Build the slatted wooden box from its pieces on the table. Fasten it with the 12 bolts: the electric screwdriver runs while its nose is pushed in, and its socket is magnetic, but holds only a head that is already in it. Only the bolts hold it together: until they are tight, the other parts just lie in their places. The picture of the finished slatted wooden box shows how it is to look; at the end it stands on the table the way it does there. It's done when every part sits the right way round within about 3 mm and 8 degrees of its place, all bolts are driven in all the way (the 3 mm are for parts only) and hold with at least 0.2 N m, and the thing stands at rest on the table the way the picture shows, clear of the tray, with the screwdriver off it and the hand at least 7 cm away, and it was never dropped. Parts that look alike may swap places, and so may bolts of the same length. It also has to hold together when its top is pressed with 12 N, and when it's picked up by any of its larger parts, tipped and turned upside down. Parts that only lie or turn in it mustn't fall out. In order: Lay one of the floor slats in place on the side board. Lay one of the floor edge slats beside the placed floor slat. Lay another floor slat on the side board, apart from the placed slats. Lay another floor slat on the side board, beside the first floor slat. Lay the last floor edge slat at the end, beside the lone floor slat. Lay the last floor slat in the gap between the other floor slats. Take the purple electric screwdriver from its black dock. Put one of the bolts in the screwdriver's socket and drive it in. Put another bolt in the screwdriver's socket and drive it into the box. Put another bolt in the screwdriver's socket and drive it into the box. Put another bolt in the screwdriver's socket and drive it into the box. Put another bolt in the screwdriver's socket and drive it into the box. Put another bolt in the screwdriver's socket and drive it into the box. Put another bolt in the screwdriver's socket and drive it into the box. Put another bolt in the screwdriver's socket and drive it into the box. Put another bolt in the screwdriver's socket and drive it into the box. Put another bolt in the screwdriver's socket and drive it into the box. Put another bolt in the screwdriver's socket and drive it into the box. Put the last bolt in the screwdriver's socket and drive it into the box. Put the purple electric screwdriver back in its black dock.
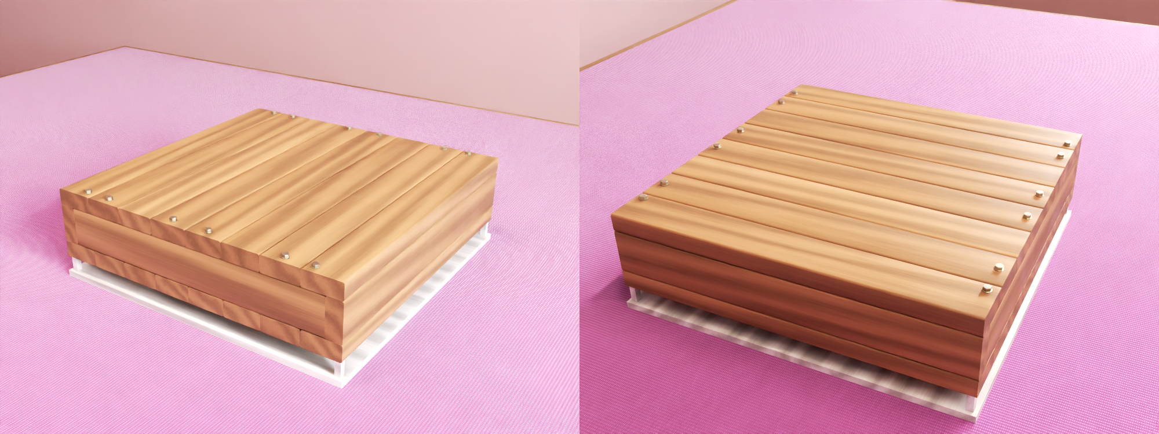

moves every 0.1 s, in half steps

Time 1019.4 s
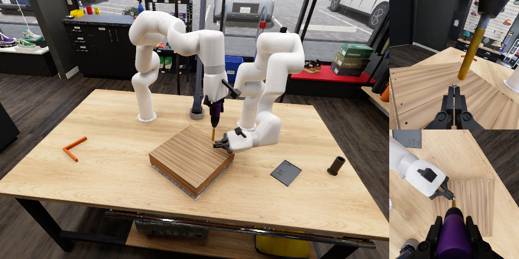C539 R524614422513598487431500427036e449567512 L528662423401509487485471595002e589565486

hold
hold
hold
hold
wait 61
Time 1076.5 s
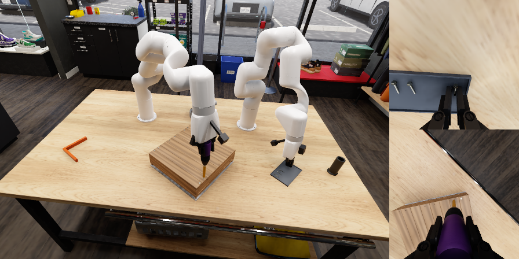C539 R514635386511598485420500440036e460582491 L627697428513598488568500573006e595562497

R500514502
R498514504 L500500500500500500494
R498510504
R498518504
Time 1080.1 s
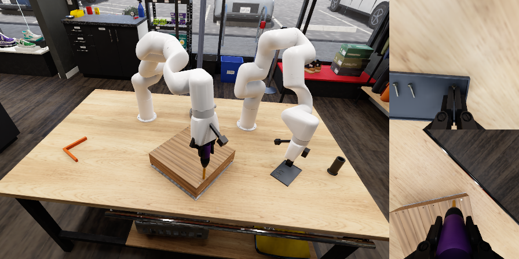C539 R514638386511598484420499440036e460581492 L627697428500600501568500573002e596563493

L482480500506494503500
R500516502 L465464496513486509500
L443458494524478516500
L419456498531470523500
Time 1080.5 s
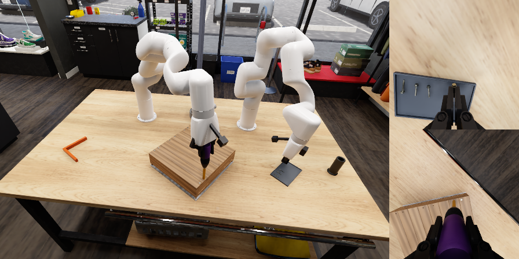C539 R514638386511598484420500439036e460581492 L618691428492599511559496581002e594562496

L403458498535466530500
R500516504 L395460497538462536500
R498516504 L387462496537460542500
L381462494535458545500
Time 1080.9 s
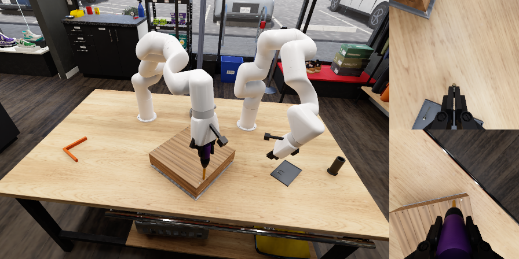C539 R514638386512598484420499439036e460581492 L596682427462588528537486592002e593563492

R500514502 L383464494531458549500
L383464494527458551500
L391462495524458552500
L391458495520456552500
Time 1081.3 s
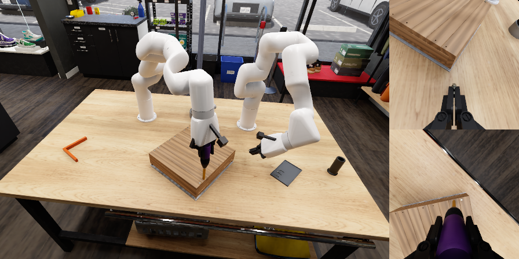C539 R514638386511598484420500439036e460581492 L572675426427564527516478596002e594565487

L395458495516456553500
R500514502 L393460495510458555500
L393462495506458554500
L394464491503460552500
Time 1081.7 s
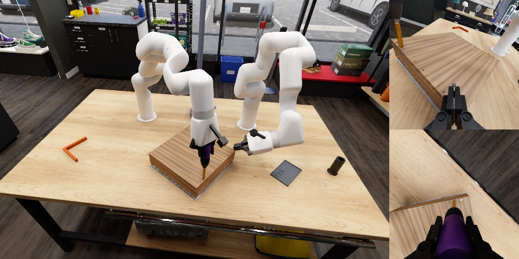C539 R514638386511598484421500439036e460581492 L550666425405531505496473596002e594564488

L398468489501464544500
L406476490500472534500
L423484492498482522500
L445492496499490512500
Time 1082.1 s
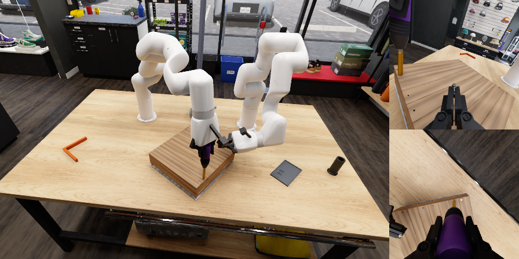C539 R514638386511598484420500439036e460581492 L532662423401510489487472595002e592565486

L466498498
L482500500
L492502501
hold
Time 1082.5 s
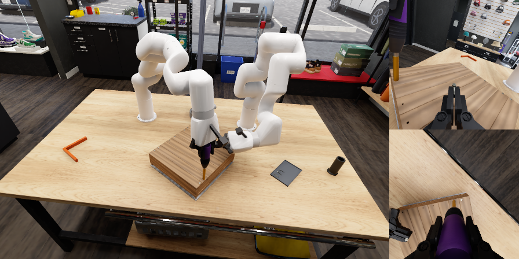C539 R514638386511598484420500439036e460581492 L528662423401509488486471595002e591565486

hold
hold
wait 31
R500510502
R500504502
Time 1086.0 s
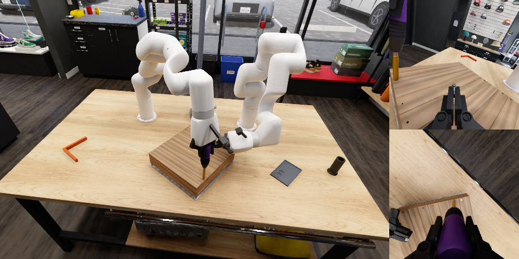C539 R514638386511598484420500439036e460581492 L529662423401509488486471595002e591565486

R500494504
R499482508502498500500
R504462520502492500500
R510442533504486500500
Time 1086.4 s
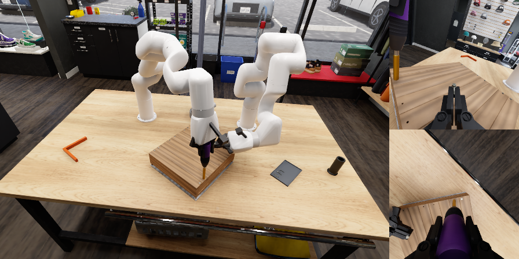C539 R514636388512598485422500438036e459580493 L529662423401509488486471595002e591565486

R517432550502476502500
R519442568500466502500
R529440581500458500500
R531436585500456498500
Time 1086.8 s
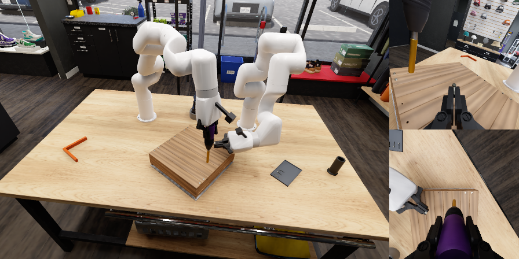C539 R518623401514598488438500422036e455574499 L529662423401509488486471595002e591565486

R531448587500456500500
R529456581500462500500
R519472564500472502500
R513488549502482500500
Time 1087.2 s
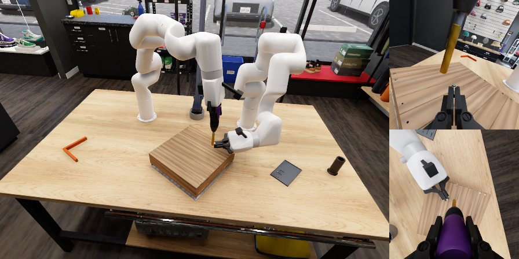C539 R523615417517598492461499408036e450569507 L529662423401509488486471595002e591565486

R511498533502490500500
R506504517
R503504508500500500500
hold
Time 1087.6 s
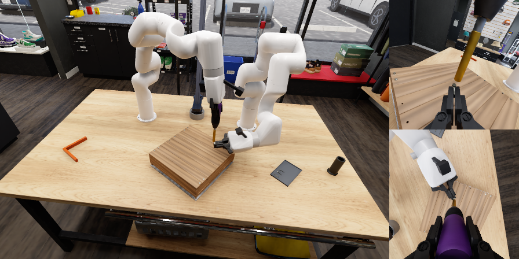C539 R525615422517598494465500406036e449567509 L529662423401509488486471595002e591565486

hold
hold
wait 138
R502500498
R504502496
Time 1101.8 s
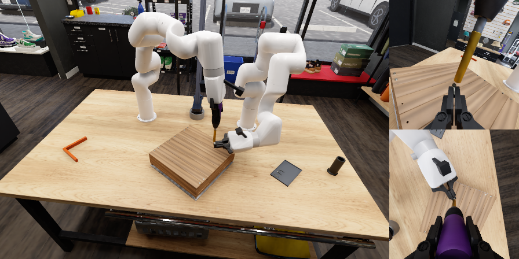C539 R525615422517598493465500406036e449567509 L529662423401509488486471595002e591565486

R502504498
R500504500 L500498500
R500502500
R500504500
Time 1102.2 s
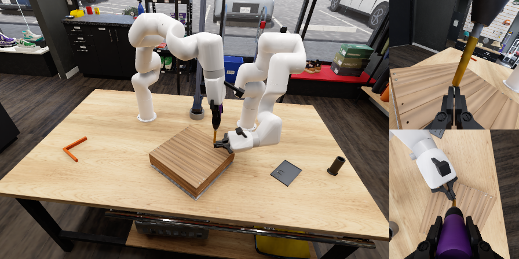C539 R526616422517598493465500406036e449567509 L529661423401509488486471595002e591565486

R498504498
R498502498
R498500496
R500500496
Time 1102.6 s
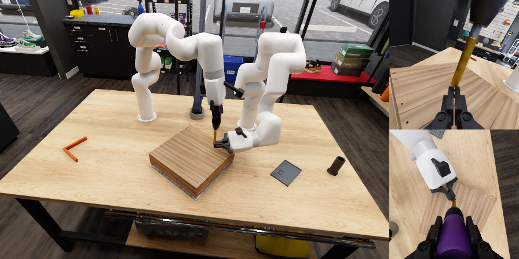C539 R526617421518598494465500406036e449567508 L528662423401509488486471595002e591565486

R500500496 L502498498488500497500
L502500496471500495500
L501500494461500492500
R498500498 L500502496461500492500
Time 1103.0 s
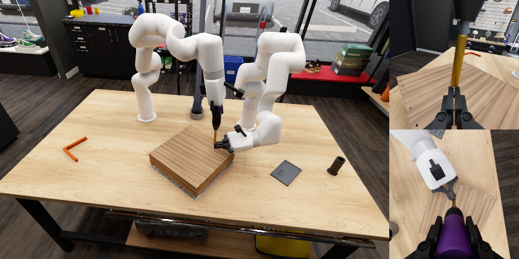C539 R526617421518598494465501406036e449568508 L529662422402511486485492599002e590565487

L500500496473500495500
R498498500
L502500500498500500500
hold
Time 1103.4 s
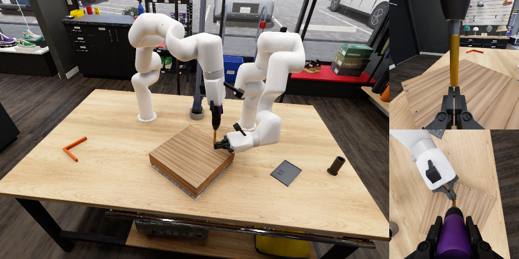C539 R526617421518598494465501406036e449568508 L529662421402511485485500599002e590564487

hold
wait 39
R500496498
R500492500
R498488502
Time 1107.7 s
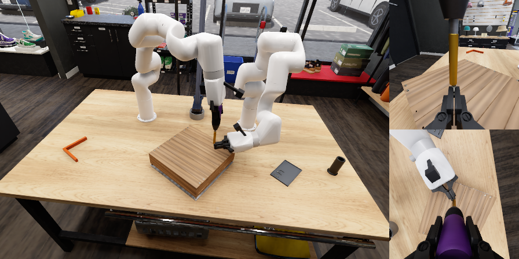C539 R525617421517598494465500406036e449568508 L529662421402511485485500599002e590564487

R498488504
R496490504500500502500 L498500500502500500500
L498500502508500501500
R496496504 L496500504520500502500
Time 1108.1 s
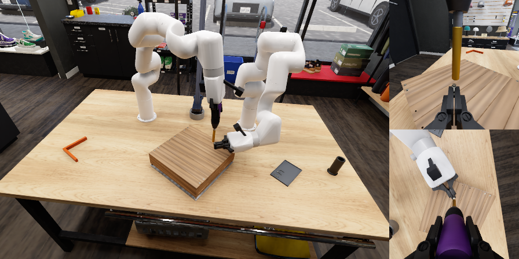C539 R525615421516598493465500406036e449568508 L529662422402511485485497599002e590564487

R496500502 L498500504529500505500
L496500504531500507500
R500498500502500502500 L498500504529500507500
L500498502521500506500
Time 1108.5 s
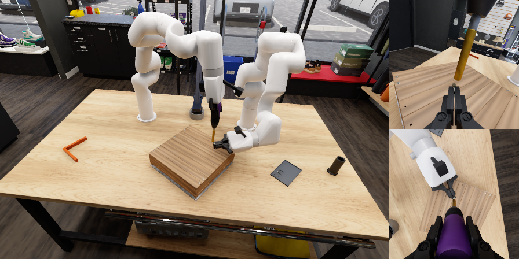C539 R524615422516599494465500406036e449567508 L528662423401510487485476596002e590565486

R500498500 L500498500510498503500
L500500500504498502500
hold
hold
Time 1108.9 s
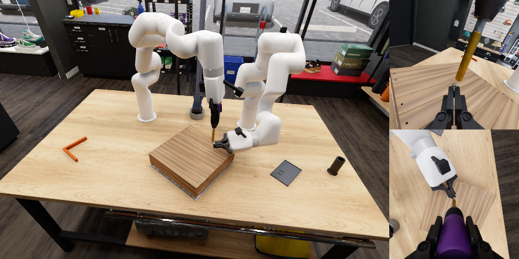C539 R524615422515599494465500406036e449568508 L528662423401509487485471595002e590565486

hold
hold
hold
hold
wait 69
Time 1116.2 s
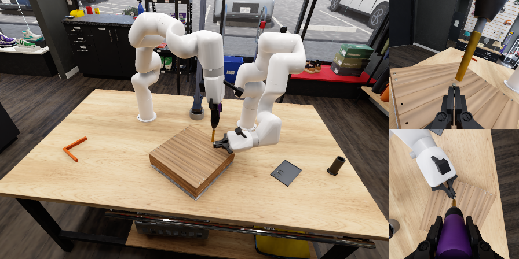C539 R524615422515599494465500406036e449568508 L528662423401509487485471595002e590565486

hold
hold
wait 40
R504500500500498500500
R510502497500496500500
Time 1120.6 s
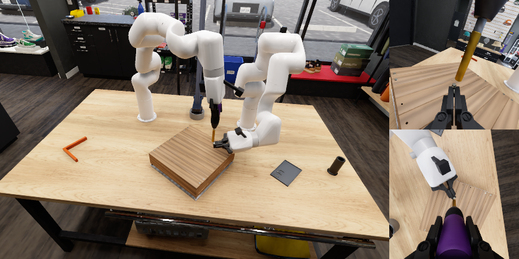C539 R525615422516599494466500406036e449568508 L528662423401509487485471595002e590565486

R510504497500496500500
R504504500500496500500
R500502500
R502504500 L500498500
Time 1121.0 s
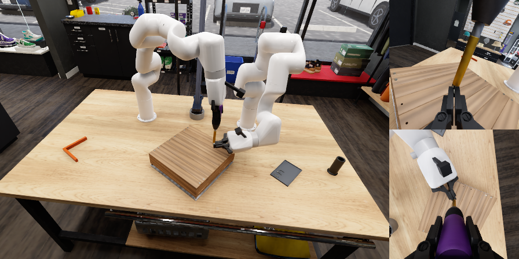C539 R526617421516599495468500405036e450568507 L528662423401509487485471595002e590565486

R502504498
R502504496
R500502496
R500500496
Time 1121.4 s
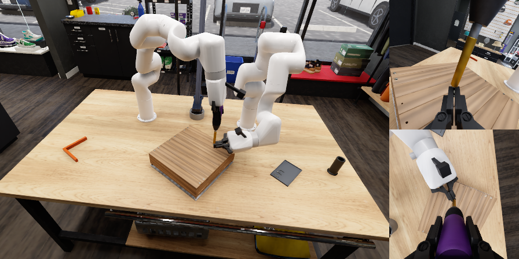C539 R526617421516599495468501405036e451569507 L528662423401509487485471595002e590565486

L500498498488502499500
R502500498 L502500496474502497500
L501500494465500494500
L499500494463500494500
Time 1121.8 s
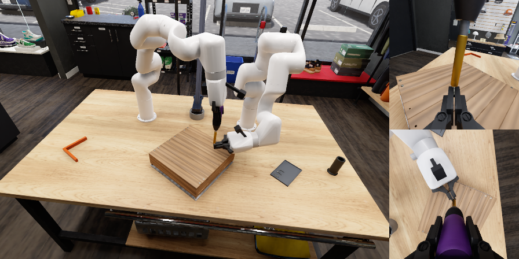C539 R526617420516599495468501405036e451569506 L528662422402510486485490598002e590565486

L500500496472500497500
R500500500 L500500500486500499500
hold
hold
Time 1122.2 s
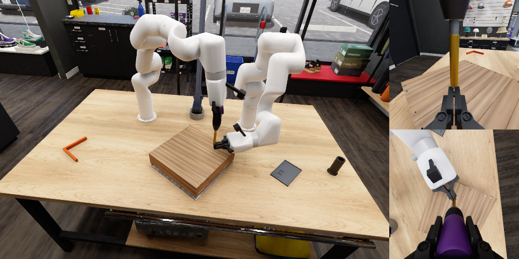C539 R526617421516599495468501405036e451569506 L528662421402510485485499599002e590565486

hold
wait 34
R500498500498502498500
R500498498498516500500
R500498498498532500500e503498512
